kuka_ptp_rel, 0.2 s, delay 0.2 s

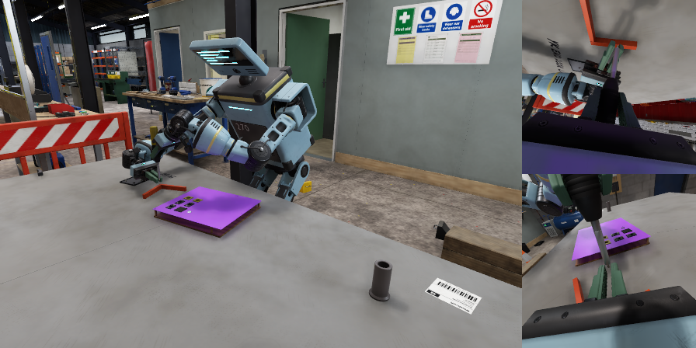R joints 83 15 -46 48 -62 76 -89, 614 -28 71, -12 96 -26, 99 13 0, 9. L joints 89 14 -43 86 68 -77 -20, 613 -16 184, 23 -68 -70, 95 33 0, 30. Torso joints 370. Base. Camera 1184 1174 523, -66 -68 -32, -71 70 0

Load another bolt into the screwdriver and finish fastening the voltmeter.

R: PTP_REL {A1 0.00, A2 0.32, A3 0.11, A4 0.15, A5 0.10, A6 0.24, A7 0.03}
R: GRIP(9.7)
L: PTP_REL {A1 0.15, A2 -0.07, A3 0.01, A4 -0.07, A5 0.03, A6 -0.08, A7 0.06}
L: GRIP(0.3)
